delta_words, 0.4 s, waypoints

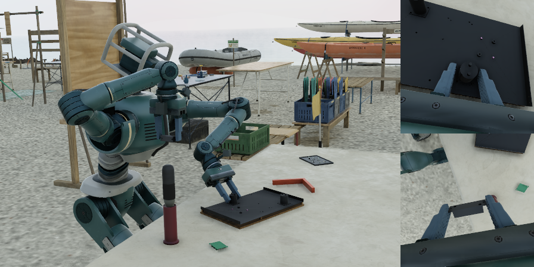R -110 333 1589, 0 100 0, 86 0 -50, 62. L 96 583 1703, 48 67 -57, -77 0 -64, 39. Base. Camera 1379, -1 20 98, 100 3 0

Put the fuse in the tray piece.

R right 0 tipaway 0 close 10 L left 6 up 12 away 6 tipaway 0 B500500500
